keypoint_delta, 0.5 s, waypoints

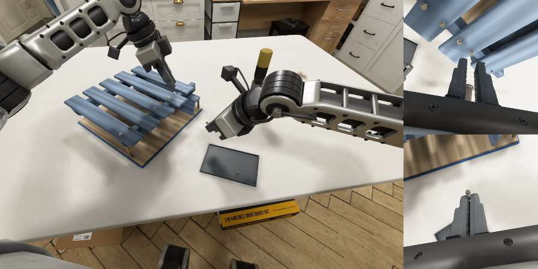R 27 333 319, -50 77 39, 62 1 78, 2. L -89 276 443, 35 94 2, -7 0 100, 12. Base. Head 11 49. Camera 411, 0 75 66, 100 0 0

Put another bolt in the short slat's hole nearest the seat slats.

R530508529450461475435461473 L500500500500500500500500500 B500500500
